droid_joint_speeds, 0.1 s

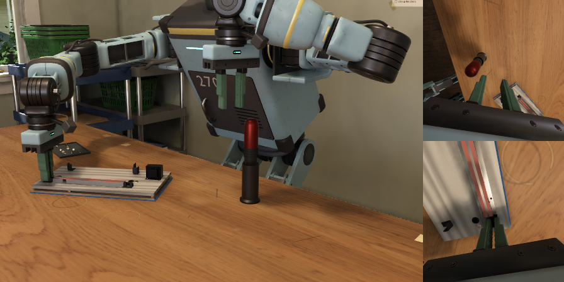R joints 114 13 -96 58 -92 80 -78, 634 -106 36, 0 0 -100, 83 55 0, 6. L joints 117 64 -66 125 -78 109 -48, 401 297 237, 0 0 -100, 94 -35 0, 30. Torso joints 365. Base. Camera 1114 931 409, -69 -67 -26, -70 72 0

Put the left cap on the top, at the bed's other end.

[-0.02, 0.00, -0.01, 0.00, -0.01, -0.02, 0.00, 0.96, 0.00, 0.00, 0.00, 0.00, 0.00, 0.00, 0.00, 0.73, 0.000, 0.000, 0.000, 0.00]
